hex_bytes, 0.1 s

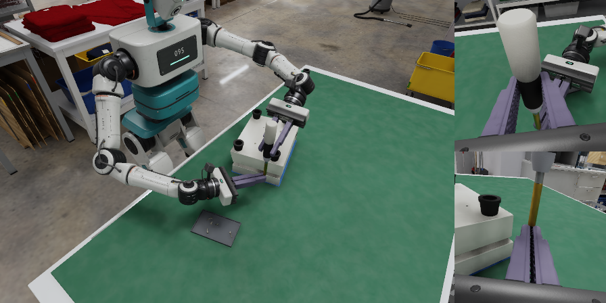R 118 721 636, 92 14 36, 37 0 -93, 3. L 125 587 635, -49 46 -74, -83 0 55, 29. Base. Camera 840, 0 68 73, 100 0 0

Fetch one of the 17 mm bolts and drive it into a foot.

800800800800800800DCC800800800800800800FFF800800800
